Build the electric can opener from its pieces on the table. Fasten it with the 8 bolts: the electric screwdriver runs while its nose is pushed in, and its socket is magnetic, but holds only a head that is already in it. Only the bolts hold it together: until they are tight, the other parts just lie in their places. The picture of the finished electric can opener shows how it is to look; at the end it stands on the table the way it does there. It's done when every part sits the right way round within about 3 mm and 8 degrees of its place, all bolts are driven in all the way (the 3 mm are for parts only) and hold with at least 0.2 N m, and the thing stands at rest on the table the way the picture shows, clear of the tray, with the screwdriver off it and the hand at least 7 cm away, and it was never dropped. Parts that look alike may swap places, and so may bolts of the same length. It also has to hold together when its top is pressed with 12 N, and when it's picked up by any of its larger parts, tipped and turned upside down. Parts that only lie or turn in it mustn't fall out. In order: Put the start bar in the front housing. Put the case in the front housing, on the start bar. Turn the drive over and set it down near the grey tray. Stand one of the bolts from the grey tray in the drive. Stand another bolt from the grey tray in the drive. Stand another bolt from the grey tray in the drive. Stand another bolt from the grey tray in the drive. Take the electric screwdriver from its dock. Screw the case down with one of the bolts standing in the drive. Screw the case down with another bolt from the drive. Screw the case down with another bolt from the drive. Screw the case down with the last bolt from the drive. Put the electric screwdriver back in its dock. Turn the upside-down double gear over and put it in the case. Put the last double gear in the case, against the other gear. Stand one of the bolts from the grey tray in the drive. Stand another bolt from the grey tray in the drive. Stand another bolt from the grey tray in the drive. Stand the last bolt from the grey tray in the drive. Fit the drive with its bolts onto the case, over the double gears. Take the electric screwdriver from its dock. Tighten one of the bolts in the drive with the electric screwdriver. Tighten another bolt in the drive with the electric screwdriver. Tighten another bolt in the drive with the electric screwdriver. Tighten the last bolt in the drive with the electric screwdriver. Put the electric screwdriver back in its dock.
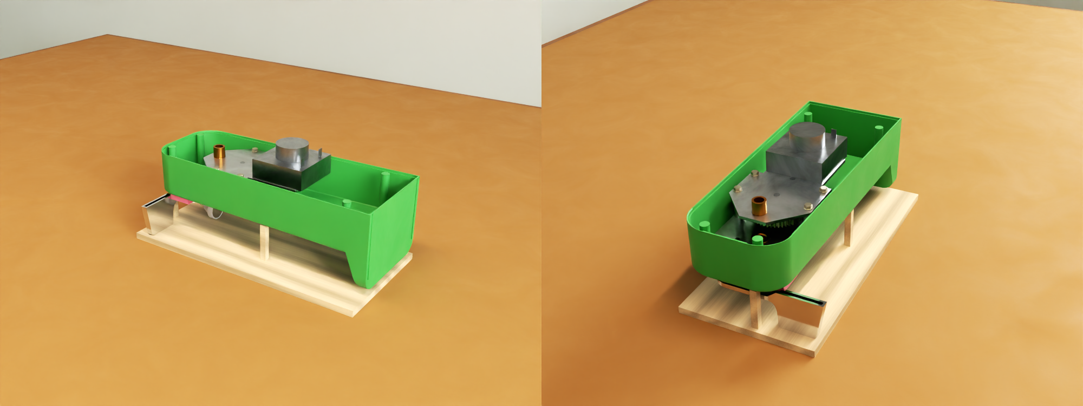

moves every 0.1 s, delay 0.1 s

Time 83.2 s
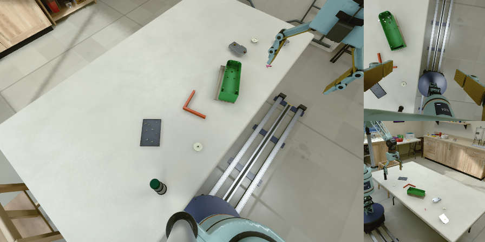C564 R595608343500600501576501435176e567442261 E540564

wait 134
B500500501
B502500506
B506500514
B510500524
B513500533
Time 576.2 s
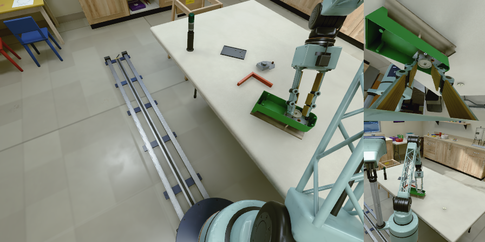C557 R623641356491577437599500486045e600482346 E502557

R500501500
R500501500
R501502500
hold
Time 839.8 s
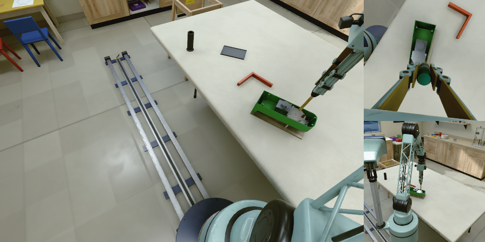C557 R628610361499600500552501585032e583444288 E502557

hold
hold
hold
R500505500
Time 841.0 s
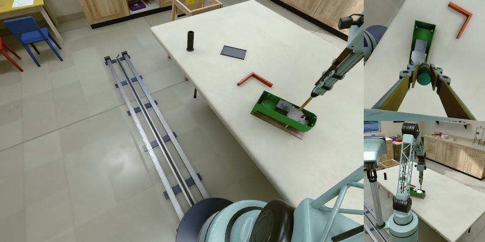C557 R628611361499600500552501585032e583444288 E502557

hold
hold
hold
hold
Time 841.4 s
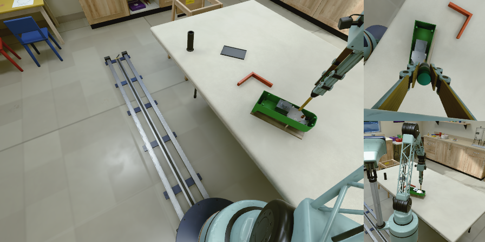C557 R628611361499600500552501585032e583444288 E502557

hold
hold
hold
hold
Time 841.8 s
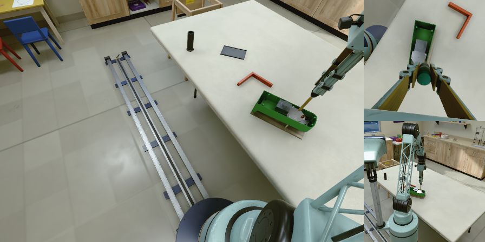C557 R628611361499600500552501585032e583444288 E502557

hold
hold
R500504500500499500500
R500501500500498500500
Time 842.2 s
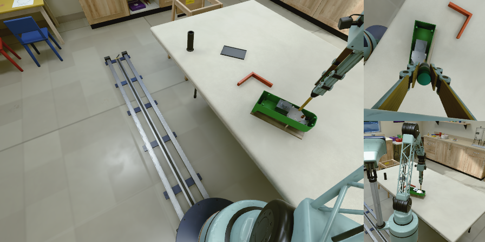C557 R628611361499600500552501585032e583444288 E502557

R500498500500497500500
R500496500500496500500
R500496500500496500500
R500495500
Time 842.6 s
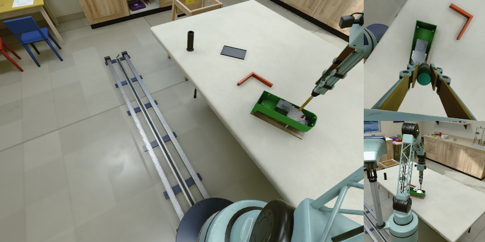C557 R628609361499600500548501588032e582444287 E502557

R500494500
R500494500
R500493500
R500492500
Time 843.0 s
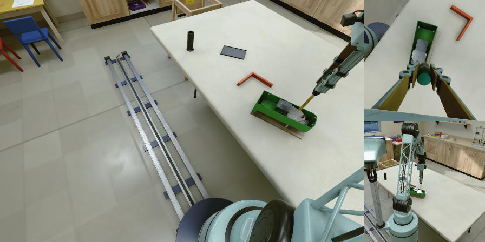C557 R628607361499600500547501588032e582444286 E502557

R500494500
R500496500
hold
R500499500
